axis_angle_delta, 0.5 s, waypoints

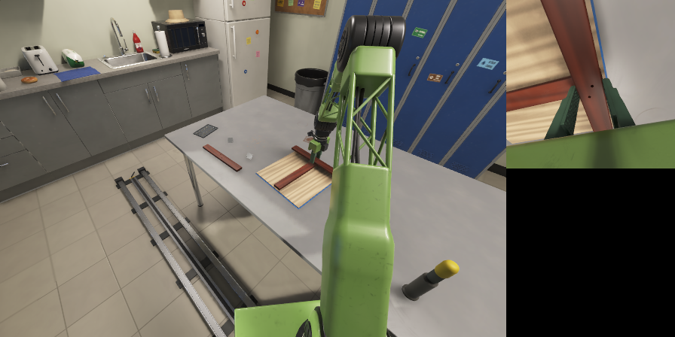R 850 -226 32, -1 0 -100, 56 -83 0, 40. Base. Head -5 42. Camera 23 187 748, 74 -7 -67, -9 -100 0

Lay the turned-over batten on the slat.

position: -0.2 0.2 -1.0; gripper: 3.0
base: 0.0 0.0 0.0
head: 0.1 0.1
